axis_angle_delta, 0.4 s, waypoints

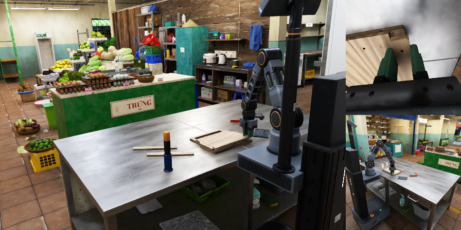R 389 -111 814, 1 -1 -100, -100 -3 -1, 25. Base. Camera -700 1111 1415, 81 -51 -28, -54 -84 -4

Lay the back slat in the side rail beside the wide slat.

position: 0.3 -0.2 -1.1; rotation: 0.99 -0.12 -0.11 0.1; gripper: 0.0
base: 0.0 0.0 0.0
